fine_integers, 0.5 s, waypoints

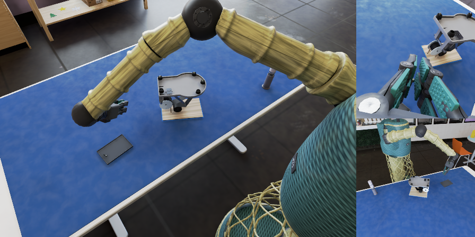R 864 -96 230, -2 -77 -64, -100 2 0, 8. Base. Camera 395 410 981, 23 -57 -79, -92 -38 0
86433,-9641,23025,16774,-17122,7882,819,0,0,0

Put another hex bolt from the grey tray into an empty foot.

80814,-18476,27619,11785,-13133,10983,37,8,0,0
